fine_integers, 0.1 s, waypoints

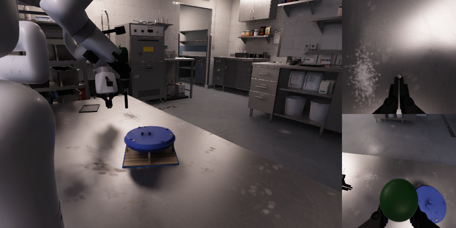R 372 125 277, 71 10 -70, 14 -99 0, 33. L 408 415 80, -4 -36 -93, -99 11 0, 2. Camera 101 -587 343, 54 79 -30, 83 -56 1
37227,12534,27738,-28396,-2046,-11931,3323,40849,41505,7982,18963,-21176,3539,202

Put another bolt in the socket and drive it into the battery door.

37218,12523,27935,-28329,-1928,-11987,0,41877,36785,8348,17256,-20996,4471,0
